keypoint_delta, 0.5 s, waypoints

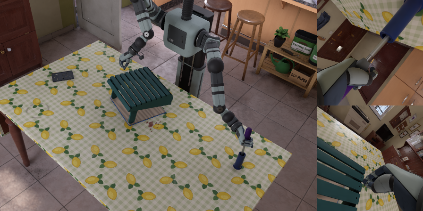R -131 1212 1616, -1 100 0, -99 -1 -17, 0, tips 13 40 103, 20 41 105, 5 40 104, -8 36 47. L 591 1240 1056, 93 10 -35, 36 -14 92, 0, tips 30 -50 88, 17 -28 60, 5 -29 60, -7 -26 57. Base. Camera 1449, 5 69 73, 100 -7 0

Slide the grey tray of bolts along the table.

R500500501499501499499501499t502512494i498493497m500494497r500500500 L500428500500500500500500500t499497499i500490488m500492485r499491484
